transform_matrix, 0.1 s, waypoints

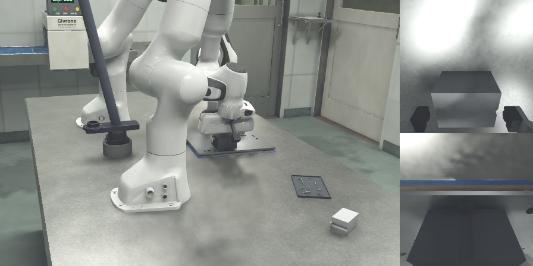R 367 -86 46, 2 26 -96, -100 7 0, 73. L 558 422 52, 0 0 -100, 73 -69 0, 80. Camera -304 -1487 591, 36 88 -32, 93 -37 3
right matrix: -0.071 -0.997 0.019 0.367 -0.962 0.073 0.263 -0.086 -0.263 0.000 -0.965 0.046; gripper: 0.073
left matrix: 0.686 0.727 0.003 0.558 0.727 -0.686 0.000 0.422 0.001 0.002 -1.000 0.052; gripper: 0.080

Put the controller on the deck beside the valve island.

right matrix: -0.073 -0.997 0.020 0.367 -0.960 0.075 0.269 -0.086 -0.270 0.000 -0.963 0.047; gripper: 0.063
left matrix: 0.694 0.720 0.008 0.557 0.720 -0.694 -0.005 0.422 0.002 0.009 -1.000 0.031
